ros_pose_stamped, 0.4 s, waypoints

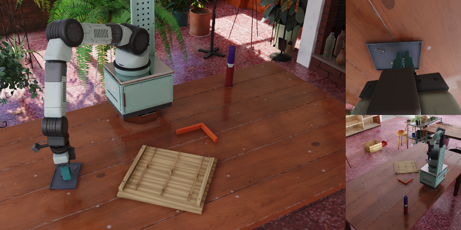R 308 -443 27, 1 7 -100, 94 -33 -1, 11. Camera 1553 -698 1068, -73 42 -54, 48 88 2
pose: {position: {x: 0.3083, y: -0.4434, z: 0.0274}, orientation: {x: -0.815, y: -0.579, z: -0.023, w: 0.024}}
gripper: {position: 0.0108}

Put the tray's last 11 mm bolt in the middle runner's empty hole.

pose: {position: {x: 0.3069, y: -0.4492, z: 0.0328}, orientation: {x: -0.926, y: -0.366, z: -0.038, w: 0.085}}
